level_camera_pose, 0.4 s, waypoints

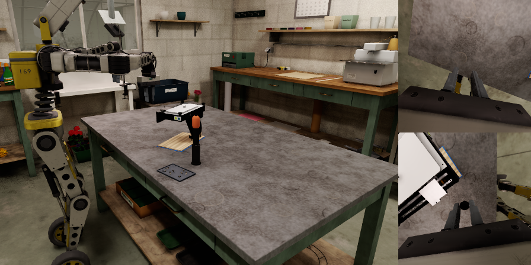R -258 325 1503, 1 100 -2, -77 -1 -63, 22. L -528 285 1865, 0 100 0, 73 0 -68, 30. Base. Camera 1336, 0 32 95, 100 0 0
R435581626501600498423499437022 L368571716500600500573500432030 B500500500

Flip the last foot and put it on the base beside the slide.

R440582622499600499461499408011 L368571716500600500573500432031
